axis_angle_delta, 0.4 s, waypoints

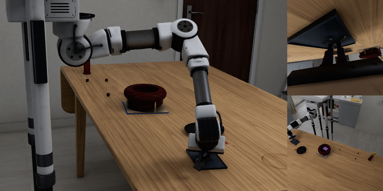R 637 -194 779, 36 66 -66, -88 48 -1, 13. Base. Camera 18 -1278 1347, 33 90 -29, 94 -33 3

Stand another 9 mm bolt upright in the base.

position: 0.0 0.0 0.0; gripper: 0.7
base: 0.0 0.0 0.0
